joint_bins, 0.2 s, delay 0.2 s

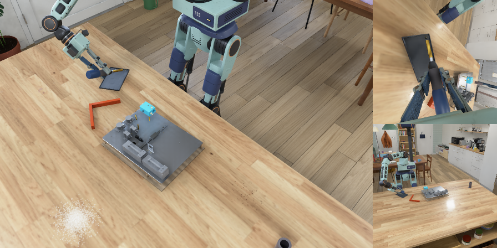R joints 38 80 22 56 5 83 -64, 511 -115 832, -29 66 -70, -45 55 70, 29. Torso joints 429. Base. Camera 1020 946 1765, -45 -47 -75, -72 69 0

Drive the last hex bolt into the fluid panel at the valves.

131 127 128 132 129 125 128 0 128 128 128 128
